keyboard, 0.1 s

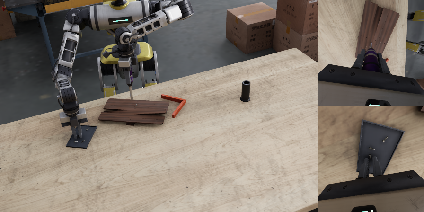R -437 1118 1347, 2 100 -7, 97 0 25, 12. L -196 931 1495, 0 100 0, 13 0 99, 33. Base. Camera 1139, -4 59 81, 100 7 0

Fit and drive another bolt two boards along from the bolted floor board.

R> f2 L> x18
